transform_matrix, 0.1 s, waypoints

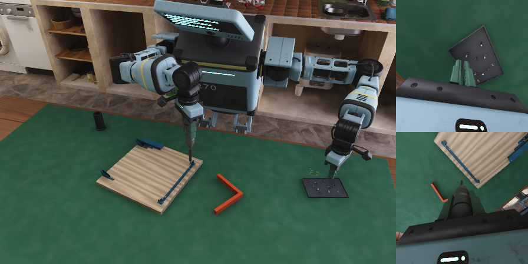R 515 -8 252, 0 -1 -100, -71 -71 0, 35. L 370 512 41, 0 1 -100, 87 -50 0, 6. Base. Camera 1317 261 889, -76 -23 -60, -27 96 -1
right matrix: 0.707 -0.707 0.003 0.515 -0.707 -0.707 -0.007 -0.008 0.007 0.003 -1.000 0.252; gripper: 0.035
left matrix: 0.500 0.866 0.000 0.370 0.866 -0.500 0.006 0.512 0.005 -0.003 -1.000 0.041; gripper: 0.006
base: 0.000 0.000 0.000

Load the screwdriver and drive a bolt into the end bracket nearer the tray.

right matrix: 0.706 -0.709 0.005 0.515 -0.709 -0.706 -0.005 -0.008 0.007 0.000 -1.000 0.252; gripper: 0.025
left matrix: 0.501 0.865 0.000 0.379 0.865 -0.501 0.006 0.510 0.006 -0.003 -1.000 0.024; gripper: 0.008
